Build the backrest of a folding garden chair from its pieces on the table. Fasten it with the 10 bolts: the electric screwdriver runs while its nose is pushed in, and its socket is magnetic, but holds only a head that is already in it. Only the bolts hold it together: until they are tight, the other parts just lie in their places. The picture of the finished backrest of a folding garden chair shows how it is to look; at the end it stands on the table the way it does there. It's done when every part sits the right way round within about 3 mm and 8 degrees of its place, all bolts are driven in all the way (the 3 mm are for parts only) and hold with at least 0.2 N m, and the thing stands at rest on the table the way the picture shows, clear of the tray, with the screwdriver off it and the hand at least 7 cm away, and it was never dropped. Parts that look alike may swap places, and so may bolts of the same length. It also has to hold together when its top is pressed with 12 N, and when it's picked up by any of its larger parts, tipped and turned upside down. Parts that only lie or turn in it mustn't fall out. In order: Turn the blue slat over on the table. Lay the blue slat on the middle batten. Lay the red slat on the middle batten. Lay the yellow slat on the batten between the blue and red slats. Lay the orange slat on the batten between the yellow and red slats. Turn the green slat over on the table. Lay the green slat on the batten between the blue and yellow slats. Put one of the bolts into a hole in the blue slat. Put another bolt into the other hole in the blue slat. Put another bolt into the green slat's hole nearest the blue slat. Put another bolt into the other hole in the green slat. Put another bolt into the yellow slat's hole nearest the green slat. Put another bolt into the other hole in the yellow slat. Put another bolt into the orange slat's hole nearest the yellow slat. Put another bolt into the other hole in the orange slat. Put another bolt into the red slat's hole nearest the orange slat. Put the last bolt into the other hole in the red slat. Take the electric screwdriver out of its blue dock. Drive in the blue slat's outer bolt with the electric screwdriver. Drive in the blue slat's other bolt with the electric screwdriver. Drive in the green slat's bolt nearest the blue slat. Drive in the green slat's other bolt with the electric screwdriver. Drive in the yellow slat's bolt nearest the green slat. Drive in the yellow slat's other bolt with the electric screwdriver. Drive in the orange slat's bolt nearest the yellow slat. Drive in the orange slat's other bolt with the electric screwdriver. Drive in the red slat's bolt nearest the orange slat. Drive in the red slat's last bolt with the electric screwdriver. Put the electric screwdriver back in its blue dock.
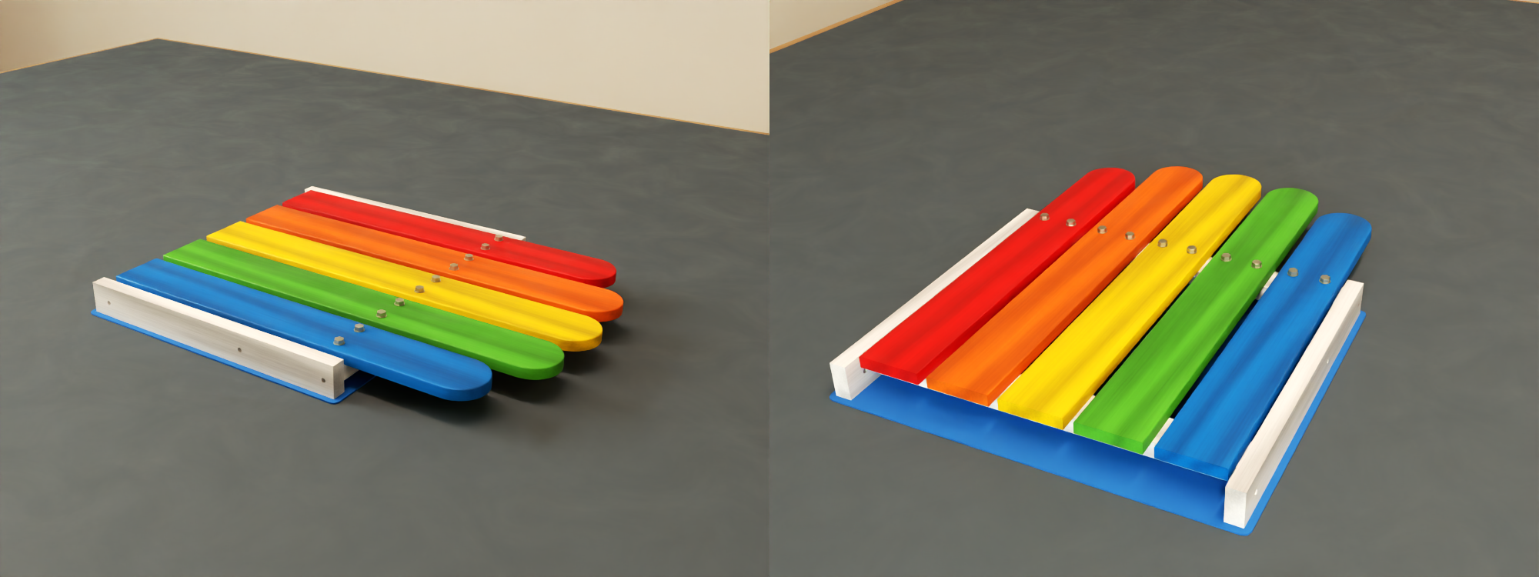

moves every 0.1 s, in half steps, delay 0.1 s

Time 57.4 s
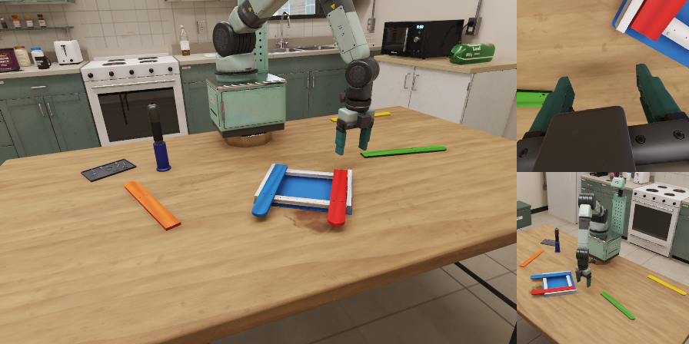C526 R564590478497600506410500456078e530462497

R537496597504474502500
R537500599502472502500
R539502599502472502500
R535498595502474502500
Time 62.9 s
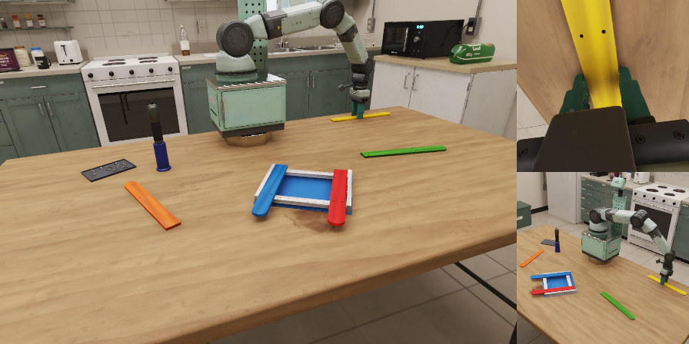C526 R607606614500600500527500404037e559493578

R497478492
R492466481500506500500
R487458465500512500500
R477454448500518500500
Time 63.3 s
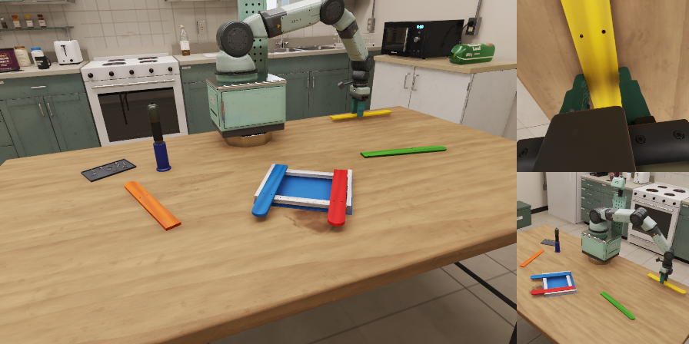C526 R606600611500600500524500403037e558485575

R466458435500522500500
R461470423500526500500
R458482413500528502500
R456490410500530502500
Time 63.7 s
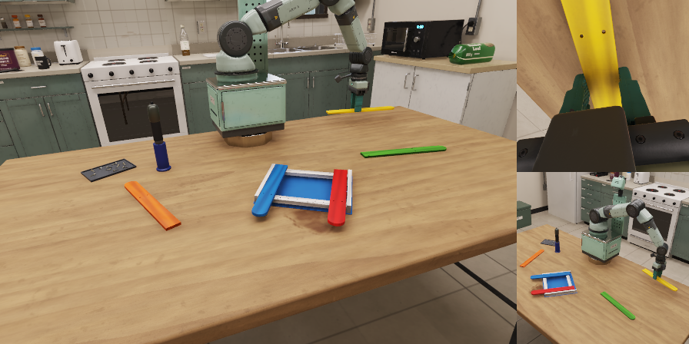C526 R599593596500600500506500400037e554470566

R454496410500530500500
R452500410500532500500
R452500412500530502500
R454502410500530502500
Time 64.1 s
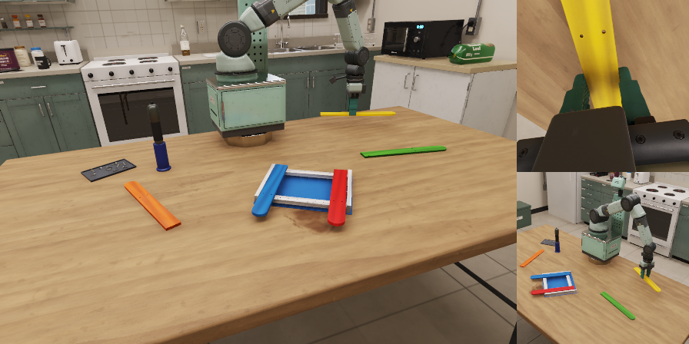C526 R588592576500600500482500402037e550462557

R458504411500530500500
R458504411498530500500
R456500410498532500500
R456500412500530500500
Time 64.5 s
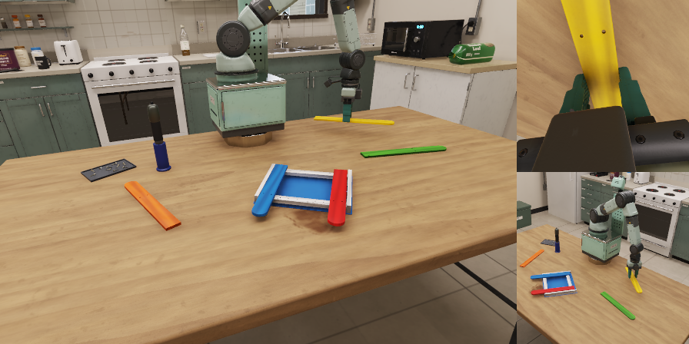C526 R578593553500600500457500410037e548458547

R458502407500530500500
R460502407500530502500
R460498405500530502500
R458496407500530500500
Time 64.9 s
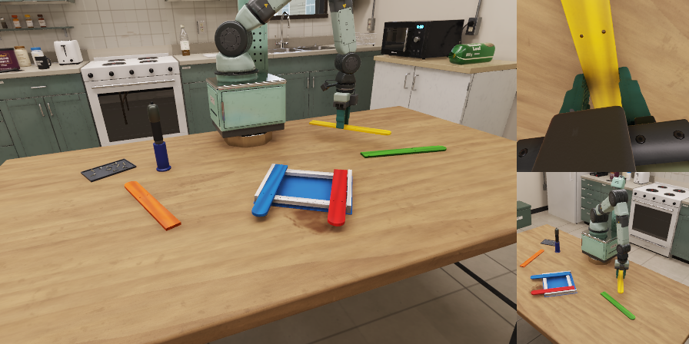C526 R569593535499600500439500420037e544456533

R460496413500530500500
R460498411498532500500
R462500409498530500500
R460500407500530500500
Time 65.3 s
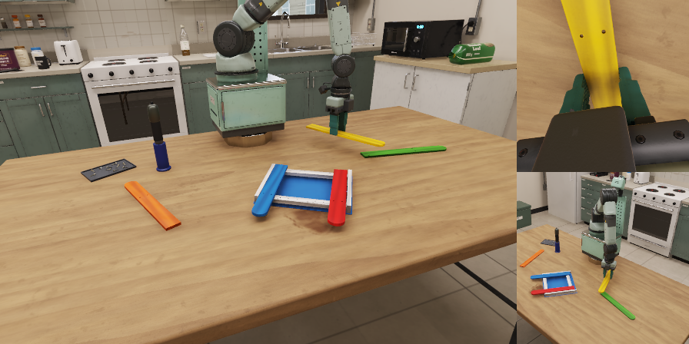C526 R561592515500600500422500437037e539455519

R458500407500530500500
R458500409500530500500
R458498409500530500500
R458496413500530500500
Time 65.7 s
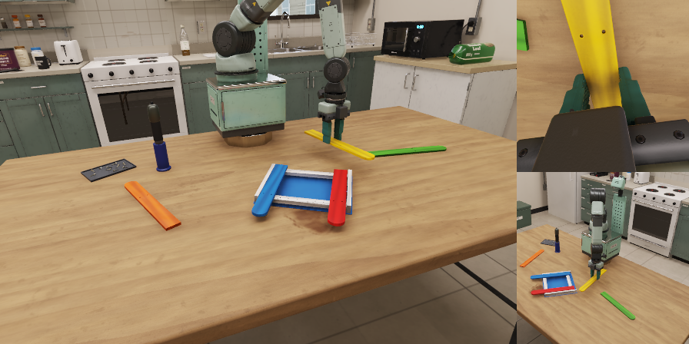C526 R551592495500600500410500457037e530455504

R456494412498530500500e449502442
R456496408498530500500
R458498409500530500500
R460500409500530500500
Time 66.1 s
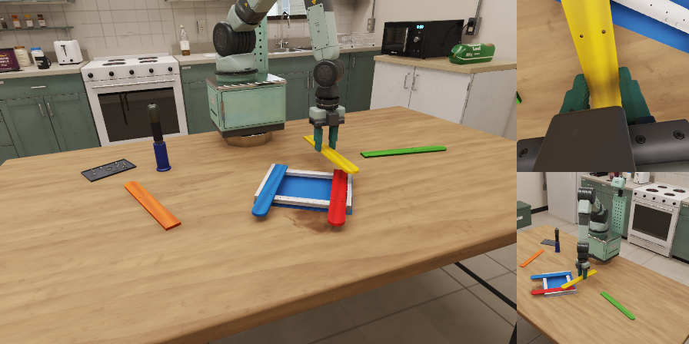C526 R542591475500600500402500479037e518456492

R460500409500530500500
R458502411500530500500
R454504410498530500500
R454504412498530500500
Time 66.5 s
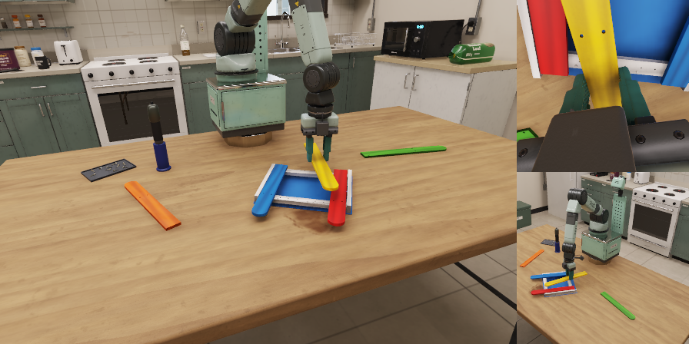C526 R532592455500600501400500502037e509461482

R460504415500528500500
R468510429500524500500
R473518446498518500500
R483524467498512500500
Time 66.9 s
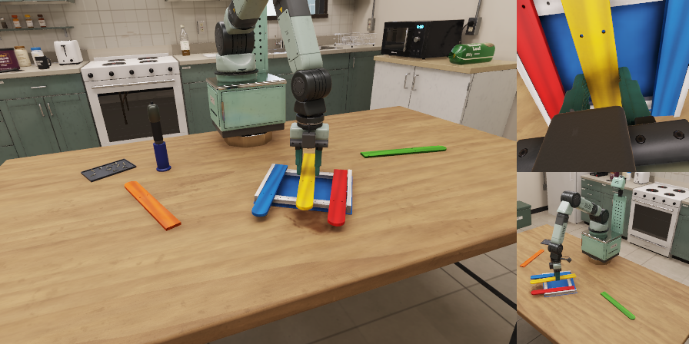C526 R524594438500600501402500522037e503467476

R491524485
R498516496500502500500
R500512500
R502506500
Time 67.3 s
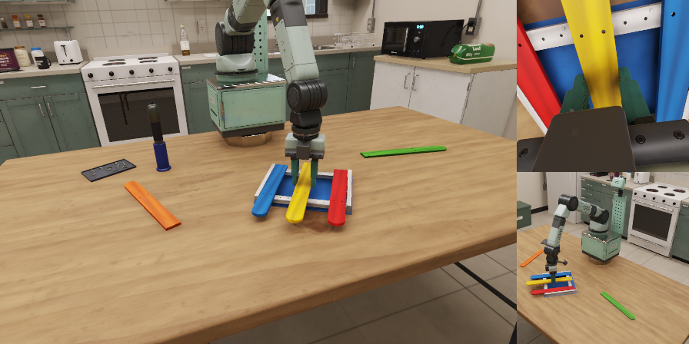C526 R522598435500600500403500526037e503471473

hold
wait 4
R500500500
R500502500
R500504500
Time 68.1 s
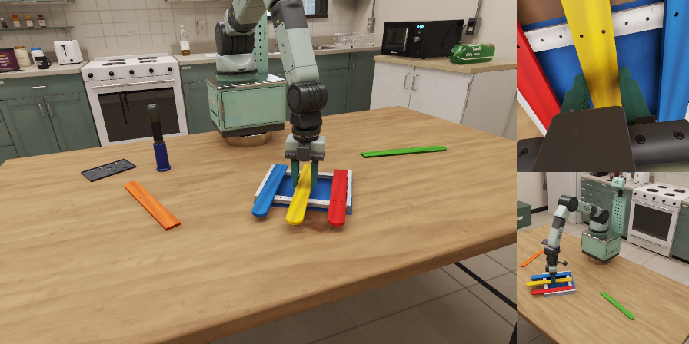C526 R523599435500600500403500526037e503471473

hold
R500504500
R500504502
R502504502
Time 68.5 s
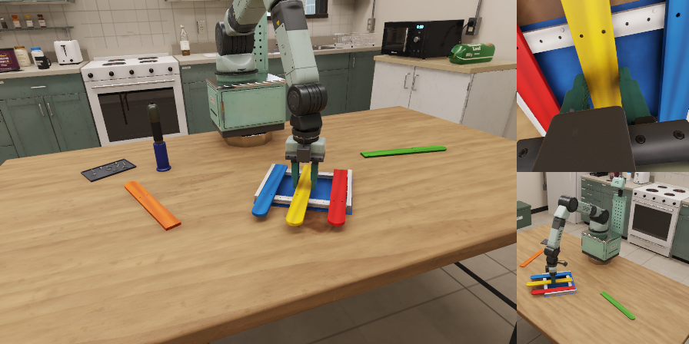C526 R523600435500600500403500526037e503471473

R502504500
R500504500
R500502500500500500514
R500502500500500500509
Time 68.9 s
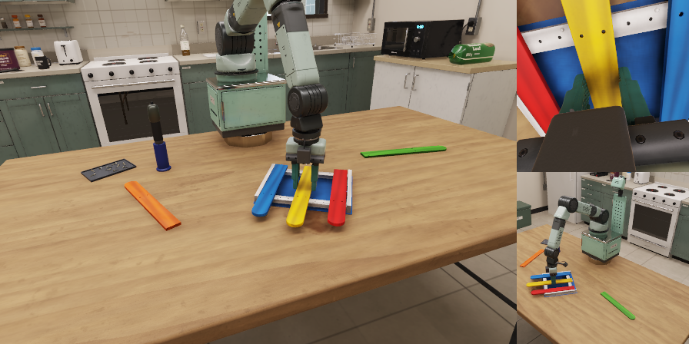C526 R523601435500600500403500526037e504472473

hold
hold
hold
R500494500
R500486500
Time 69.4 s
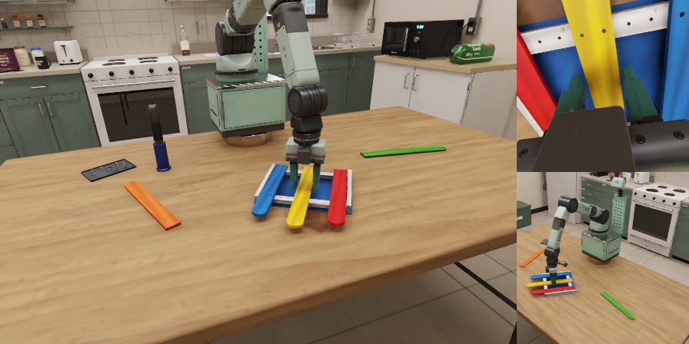C526 R523600435500600500403500526046e504472473

R500486500
R500488500
hold
hold
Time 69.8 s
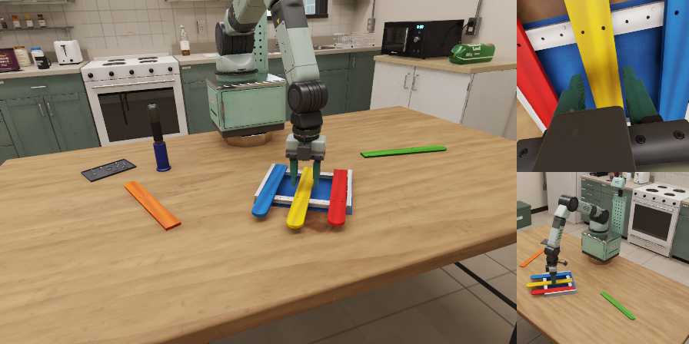C526 R523598435500600500403500526046e503470474

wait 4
R500498500
hold
hold
hold
